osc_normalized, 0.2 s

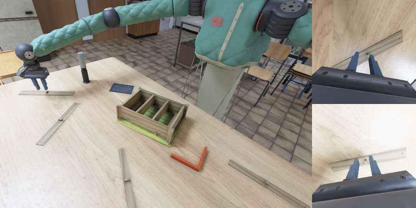R 972 -594 62, -1 0 -100, 78 -62 0, 30. L 747 721 56, 24 2 -97, 97 10 24, 30. Base. Camera 1088 380 621, -59 -50 -63, -70 71 9

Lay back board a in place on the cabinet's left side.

[0.000, 0.000, 0.000, 0.000, 0.000, 0.000, 0.45, 0.030, 0.016, 0.014, -0.036, 0.142, 0.418, 0.45, 0.000, 0.000, 0.000]
